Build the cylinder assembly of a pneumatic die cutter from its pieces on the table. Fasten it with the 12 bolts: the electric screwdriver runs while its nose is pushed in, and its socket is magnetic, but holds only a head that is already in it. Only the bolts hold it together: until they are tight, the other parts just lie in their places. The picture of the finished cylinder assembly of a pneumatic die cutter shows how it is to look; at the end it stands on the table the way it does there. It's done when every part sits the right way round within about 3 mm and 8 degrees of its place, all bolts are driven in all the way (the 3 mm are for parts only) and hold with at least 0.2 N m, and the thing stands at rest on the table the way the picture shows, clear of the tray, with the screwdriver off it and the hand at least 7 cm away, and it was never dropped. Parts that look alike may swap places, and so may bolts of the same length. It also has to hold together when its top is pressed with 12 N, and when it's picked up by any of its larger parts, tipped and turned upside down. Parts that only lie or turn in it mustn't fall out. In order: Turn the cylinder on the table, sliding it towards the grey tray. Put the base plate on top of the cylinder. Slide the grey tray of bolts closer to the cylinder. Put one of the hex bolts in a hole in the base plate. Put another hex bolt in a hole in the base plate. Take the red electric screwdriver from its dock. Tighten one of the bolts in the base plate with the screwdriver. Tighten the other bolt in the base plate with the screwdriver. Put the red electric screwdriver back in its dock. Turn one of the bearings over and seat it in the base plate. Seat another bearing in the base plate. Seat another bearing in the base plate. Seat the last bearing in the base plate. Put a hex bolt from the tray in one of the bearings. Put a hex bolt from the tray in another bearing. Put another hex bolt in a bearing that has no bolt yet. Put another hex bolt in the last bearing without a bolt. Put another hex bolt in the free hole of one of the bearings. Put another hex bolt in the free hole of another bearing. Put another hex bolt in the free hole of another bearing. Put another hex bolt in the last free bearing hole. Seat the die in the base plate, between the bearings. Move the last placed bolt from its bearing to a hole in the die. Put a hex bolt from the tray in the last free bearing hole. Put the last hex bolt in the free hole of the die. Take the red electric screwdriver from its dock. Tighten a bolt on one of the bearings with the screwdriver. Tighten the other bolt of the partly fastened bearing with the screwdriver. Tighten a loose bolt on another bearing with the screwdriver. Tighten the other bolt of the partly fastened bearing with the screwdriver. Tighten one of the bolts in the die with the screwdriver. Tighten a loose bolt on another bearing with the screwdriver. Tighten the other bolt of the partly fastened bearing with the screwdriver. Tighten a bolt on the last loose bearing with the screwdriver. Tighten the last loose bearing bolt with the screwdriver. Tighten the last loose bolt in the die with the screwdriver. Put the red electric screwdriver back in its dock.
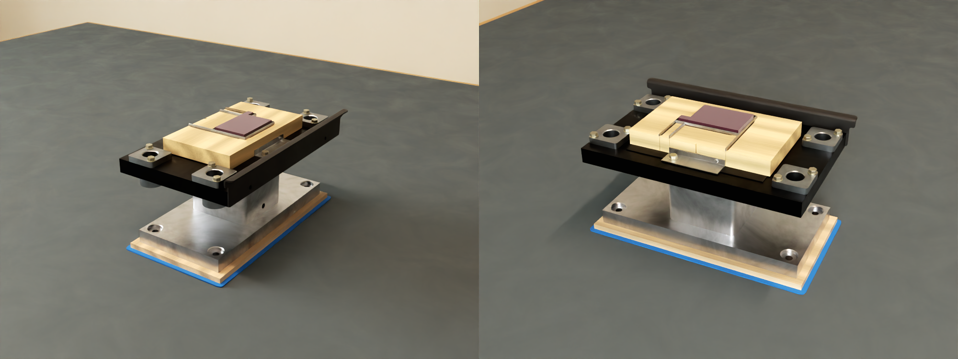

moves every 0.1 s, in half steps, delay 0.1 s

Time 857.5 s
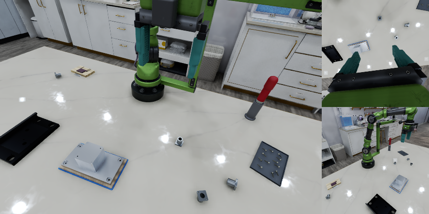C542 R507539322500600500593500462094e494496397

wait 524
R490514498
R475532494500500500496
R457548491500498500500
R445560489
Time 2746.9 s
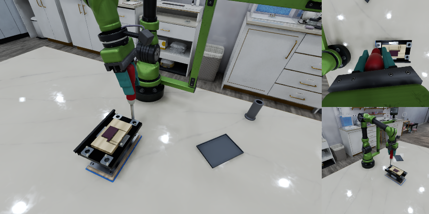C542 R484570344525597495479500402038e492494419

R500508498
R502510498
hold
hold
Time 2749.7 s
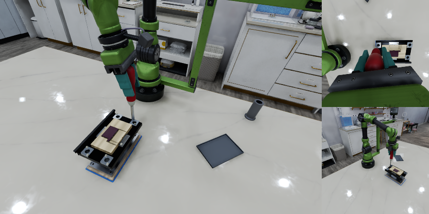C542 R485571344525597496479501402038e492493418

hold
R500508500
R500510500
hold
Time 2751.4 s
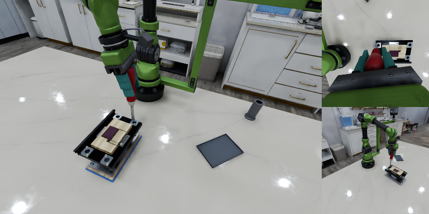C542 R485571344525597495479501402038e492493418

R498510500
hold
hold
hold
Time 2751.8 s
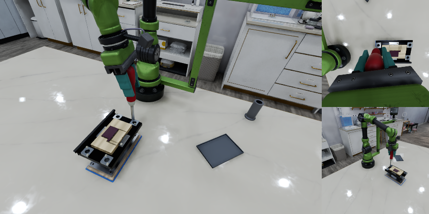C542 R485571344525597495479501402038e492493418

hold
hold
hold
hold
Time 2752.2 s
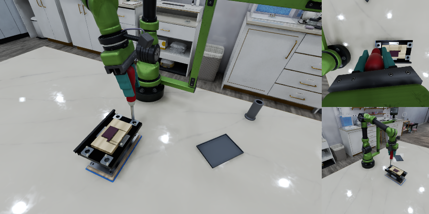C542 R485571344525597495479501402038e492493418

hold
hold
hold
hold
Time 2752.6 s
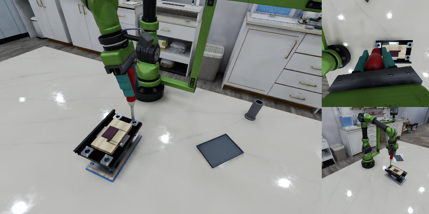C542 R485571344525597495479501402038e492493418

hold
hold
hold
hold
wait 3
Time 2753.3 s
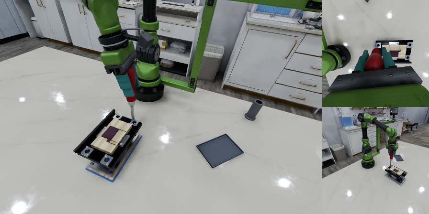C542 R485571344525597495479501402038e492493418

hold
hold
hold
hold
hold
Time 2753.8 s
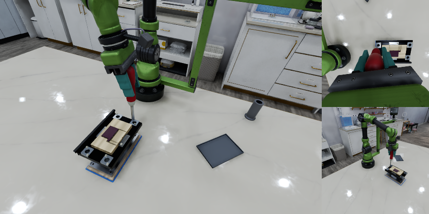C542 R485571344525597495479501402038e492493418

hold
hold
hold
hold
hold
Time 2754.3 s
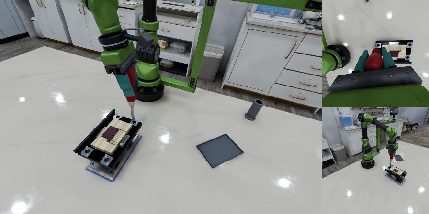C542 R485571344525597495479501402038e492493418

hold
hold
hold
hold
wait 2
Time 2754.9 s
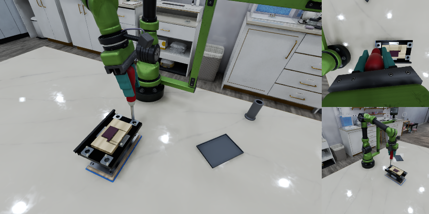C542 R485571344525597495478501402038e492493418

hold
hold
hold
hold
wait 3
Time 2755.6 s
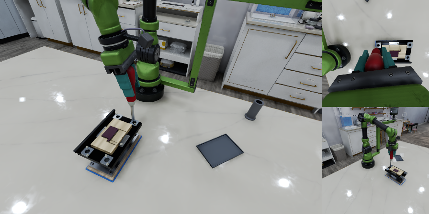C542 R485571344525597495478501402038e492493418

hold
hold
hold
hold
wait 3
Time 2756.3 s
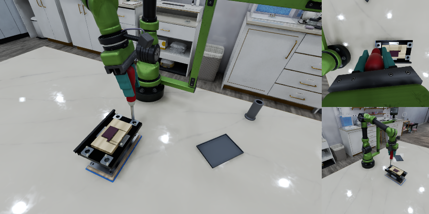C542 R485571344525597495478501402038e492493418

hold
hold
hold
hold
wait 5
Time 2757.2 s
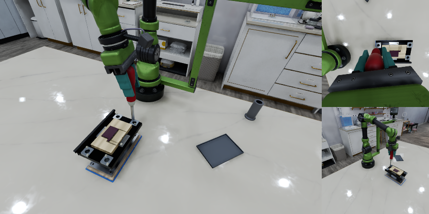C542 R485571344525597495478501402038e492493418

hold
hold
hold
hold
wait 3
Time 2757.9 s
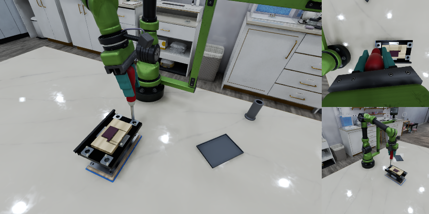C542 R485571344525597495478501402038e492493418

hold
hold
hold
hold
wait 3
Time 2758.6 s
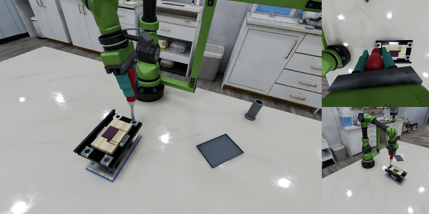C542 R485571344525597495478501402038e492493418

hold
hold
hold
hold
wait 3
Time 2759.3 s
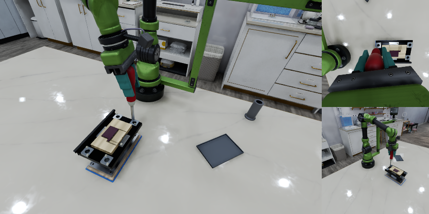C542 R485571344525597495478501402038e492493418

hold
hold
hold
hold
hold
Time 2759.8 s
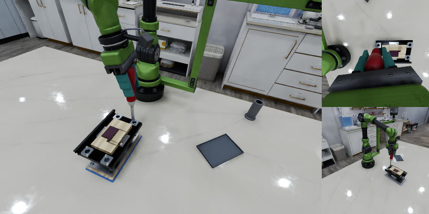C542 R485571344525597495478501402038e492493418

hold
hold
hold
hold
hold
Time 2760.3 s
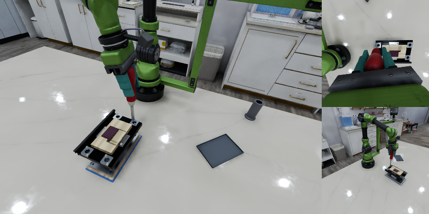C542 R485571344525597495478501402038e492493418

hold
hold
hold
hold
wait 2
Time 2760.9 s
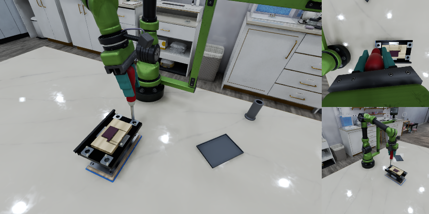C542 R485571344525597495478501402038e492493418

hold
hold
hold
hold
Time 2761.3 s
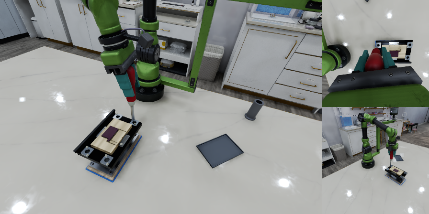C542 R484571344524597495479501402038e492493418

hold
R500510500
hold
hold
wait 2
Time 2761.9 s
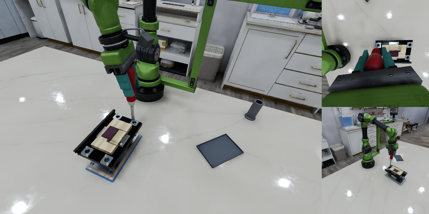C542 R485571344524597495478501402038e492493418

hold
hold
hold
hold
hold
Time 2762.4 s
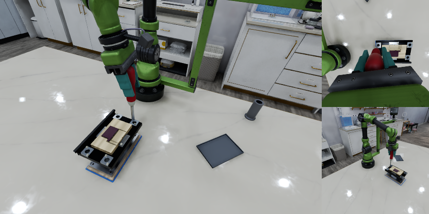C542 R485571344524597495478501402038e492493418

hold
hold
hold
hold
hold
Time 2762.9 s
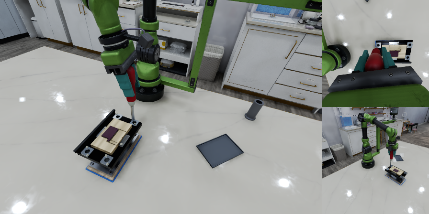C542 R485571344524597495478501402038e492493418

hold
hold
hold
hold
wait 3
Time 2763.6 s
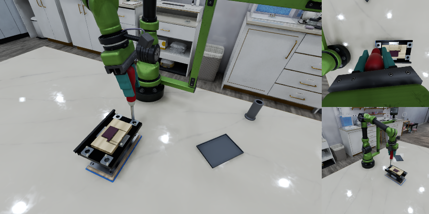C542 R485571344524597495478501402038e492493418

hold
hold
hold
hold
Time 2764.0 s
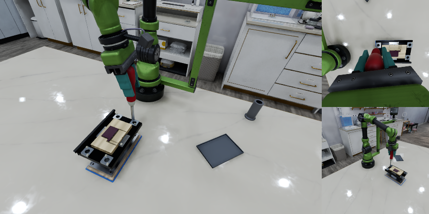C542 R485571344524597495478501402038e492493418

hold
hold
hold
hold
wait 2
